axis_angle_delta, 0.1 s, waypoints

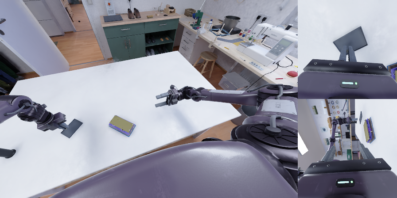R 433 -187 169, 0 100 1, 0 1 -100, 78. L 513 402 50, 3 -4 -100, 23 -97 4, 6. Base. Camera 126 -24 662, 56 -19 -81, -33 -95 0

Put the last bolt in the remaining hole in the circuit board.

right position: -0.1 0.0 0.0; rotation: -0.35 0.94 0.04 0.4
left position: -0.7 -5.1 2.0; rotation: -0.55 -0.43 -0.72 19.1; gripper: 0.4
base: 0.0 0.0 0.0
